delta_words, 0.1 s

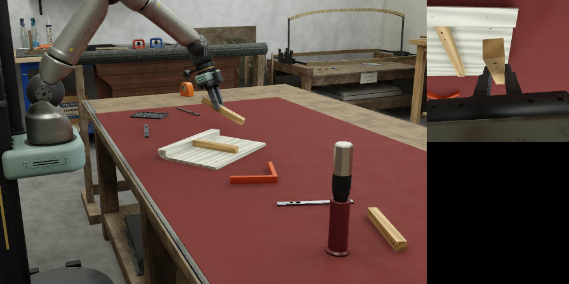R 13 363 1739, 32 93 -17, 47 0 88, 20. Base. Camera 496, 0 28 96, 100 2 0

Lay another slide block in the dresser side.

R right 11 down 21 near 14 tipnear 5 cw 3 tipright 8 close 20 B500500500
